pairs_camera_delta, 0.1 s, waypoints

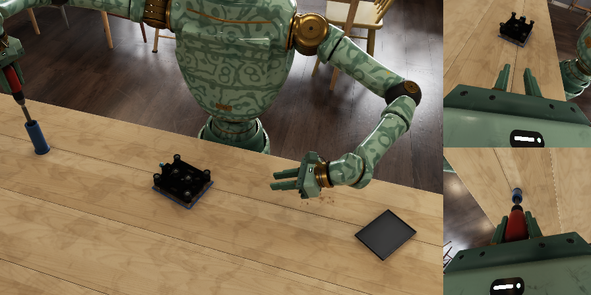R -589 -180 1089, -2 71 71, -46 62 -63, 34. L 152 92 1059, -83 16 53, 30 -67 68, 30. Base. Camera 917, 2 -71 -71

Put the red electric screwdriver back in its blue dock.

R: position x=-1 y=+46 z=+46 rotation rx=+0.0 ry=+0.1 rz=-0.1 grip=-34 | L: position x=+0 y=+0 z=+0 rotation rx=-0.2 ry=-0.1 rz=+0.4 | base forward=+0 left=+0 turn_left=+0.0
